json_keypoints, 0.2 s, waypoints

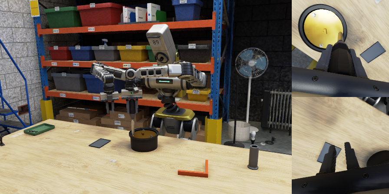R 369 -262 163, -1 1 -100, -61 79 1, 19. L 473 -47 216, 1 0 -100, 51 -86 1, 34. Base. Camera 1634 596 602, -88 -42 -23, -43 90 -3
{"right": {"points": [369.2, -262.8, 283.4, 380.6, -277.6, 163.2, 356.4, -246.6, 163.5]}, "left": {"points": [472.2, -47.1, 335.6, 486.8, -70.4, 215.7, 459.7, -24.1, 215.4]}, "base": [0.0, 0.0, 0.000]}

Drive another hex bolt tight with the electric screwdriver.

{"right": {"points": [369.7, -262.9, 283.1, 381.0, -277.7, 163.0, 356.8, -246.6, 163.3]}, "left": {"points": [472.9, -48.0, 329.8, 484.3, -66.2, 209.7, 462.3, -28.5, 209.9]}}
